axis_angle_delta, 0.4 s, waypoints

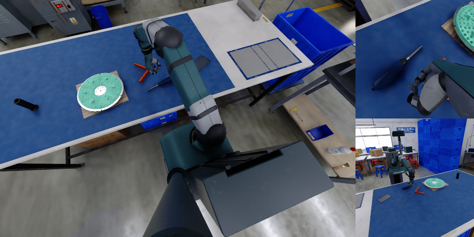R 619 79 66, -2 -62 -79, -33 75 -58, 0, tips 18 41 105, 19 54 107, 6 45 62. Base. Camera -7 155 715, 34 -12 -93, -33 -95 0

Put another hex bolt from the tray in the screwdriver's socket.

position: -3.9 6.6 0.0; rotation: 0.13 0.40 0.91 36.9; thumb: 0.0 0.3 -0.1; index: 0.0 -0.1 -0.2; middle: 0.0 -0.1 0.0
base: 0.0 0.0 0.0
